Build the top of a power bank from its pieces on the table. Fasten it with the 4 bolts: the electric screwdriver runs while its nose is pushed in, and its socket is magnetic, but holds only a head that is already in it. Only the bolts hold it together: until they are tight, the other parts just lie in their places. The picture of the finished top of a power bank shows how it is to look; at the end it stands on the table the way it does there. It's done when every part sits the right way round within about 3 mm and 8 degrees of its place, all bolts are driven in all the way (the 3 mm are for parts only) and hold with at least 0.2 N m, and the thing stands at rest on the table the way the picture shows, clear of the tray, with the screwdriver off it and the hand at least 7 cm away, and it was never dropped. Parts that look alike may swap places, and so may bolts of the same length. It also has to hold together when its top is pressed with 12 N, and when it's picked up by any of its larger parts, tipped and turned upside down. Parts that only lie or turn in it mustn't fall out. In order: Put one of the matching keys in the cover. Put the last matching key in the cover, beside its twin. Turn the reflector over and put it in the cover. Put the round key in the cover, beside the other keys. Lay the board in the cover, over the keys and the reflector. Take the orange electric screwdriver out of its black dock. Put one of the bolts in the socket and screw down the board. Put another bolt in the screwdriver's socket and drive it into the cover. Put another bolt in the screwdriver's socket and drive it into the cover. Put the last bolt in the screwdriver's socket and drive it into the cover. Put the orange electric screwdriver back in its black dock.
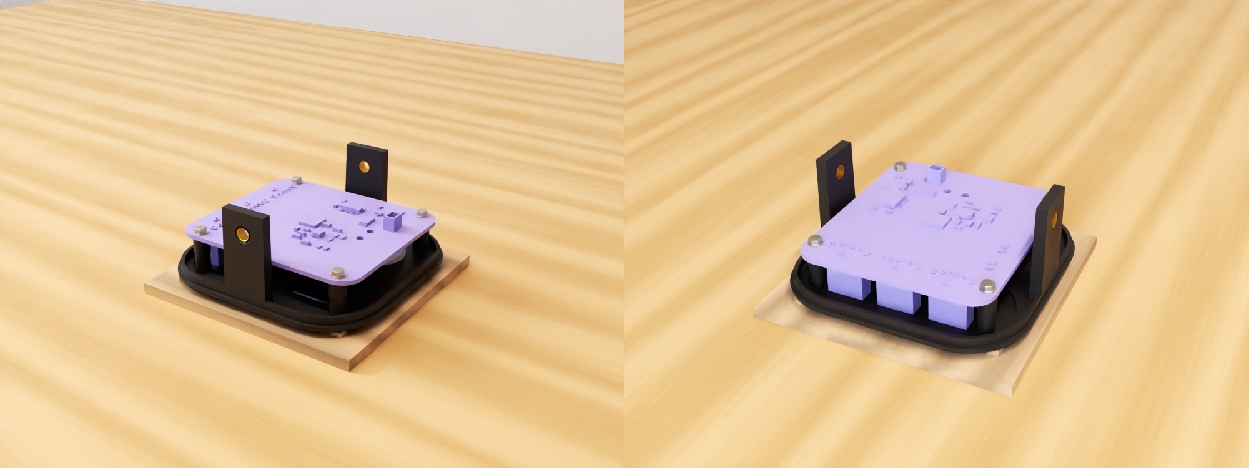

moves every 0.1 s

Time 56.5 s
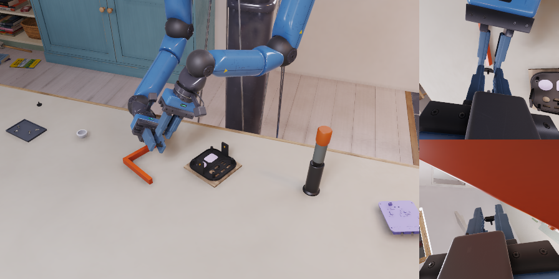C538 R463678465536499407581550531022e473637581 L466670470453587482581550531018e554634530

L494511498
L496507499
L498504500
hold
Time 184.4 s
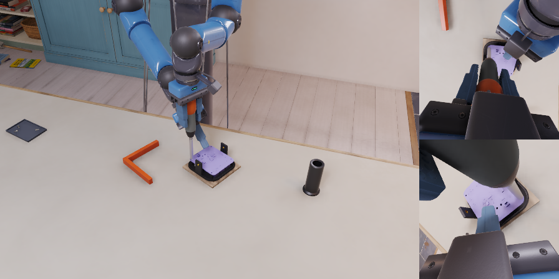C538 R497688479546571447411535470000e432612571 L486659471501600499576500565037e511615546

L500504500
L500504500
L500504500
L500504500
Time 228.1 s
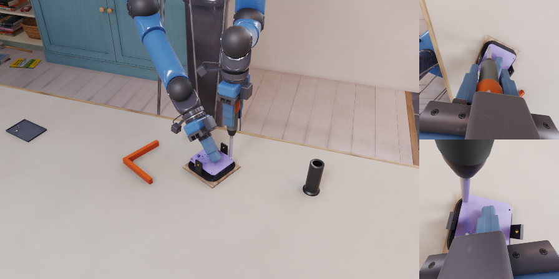C538 R505690466546571447458465416000e447611560 L516658471500600500452500413036e530618547

hold
hold
hold
hold
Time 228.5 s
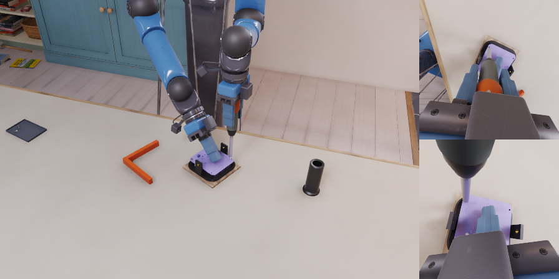C538 R505690466546571447458465416000e447611560 L516658471500600500452500413036e530618547

hold
hold
hold
L501503500
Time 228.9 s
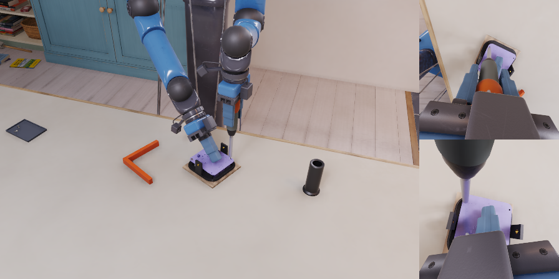C538 R505690466546571447458465416000e447611560 L516658471500600500452500413036e530618547

hold
hold
L500501500
L500500499
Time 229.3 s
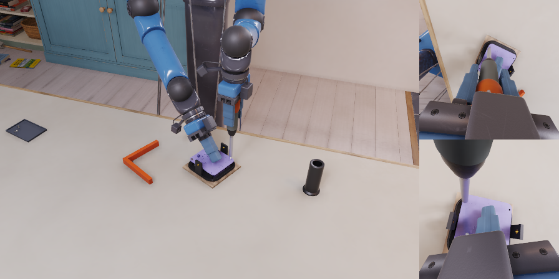C538 R505690466546571447458465416000e447611560 L516658471500600500452500412036e530618547

L500500499
hold
hold
L500502499
hold
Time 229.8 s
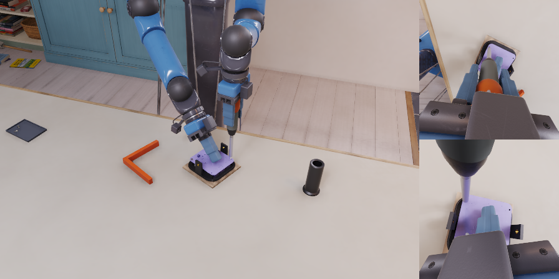C538 R505690466546571447458465416000e447611560 L516657471500600500452500413036e530618547

L501502499
hold
L501502500
L500502501
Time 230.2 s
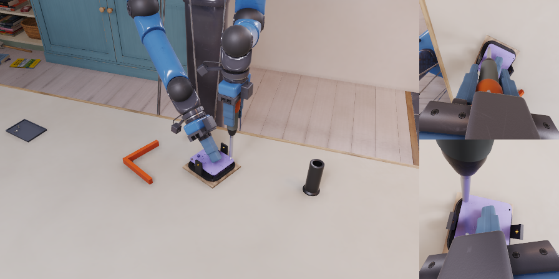C538 R506690466546571447458465416000e447611560 L516658471499600500452500413036e530618547

hold
L499502501
L499502500
L499502499
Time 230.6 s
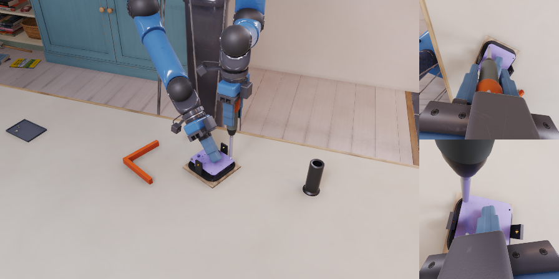C538 R506690466546571447458465416000e447611560 L516658471500600500452500413036e530618548

hold
L500502499
L501503499
L501504500
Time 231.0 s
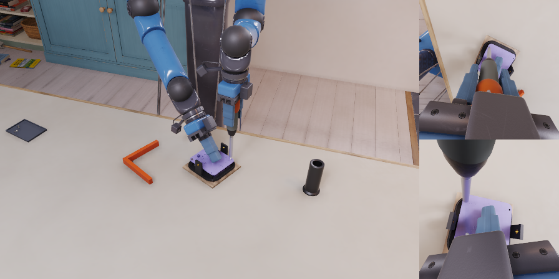C538 R506690466546571447458465416000e447611560 L516658471500600500452500413036e530618547

hold
hold
hold
hold
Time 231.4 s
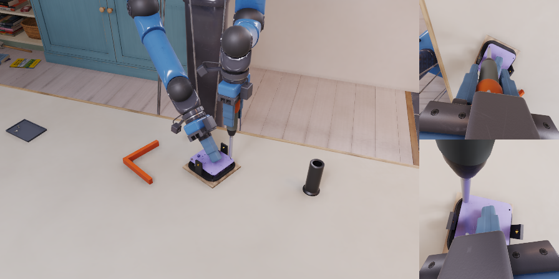C538 R506690466546571447458465416000e447611560 L516658471500600500452500413036e530618547

hold
hold
L500503500
hold
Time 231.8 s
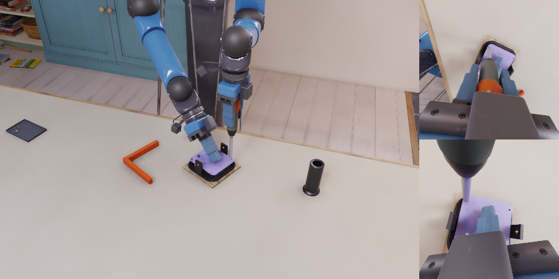C538 R506690466546571447458465416000e447611560 L516658471500600500452500413036e530618547

hold
hold
hold
hold
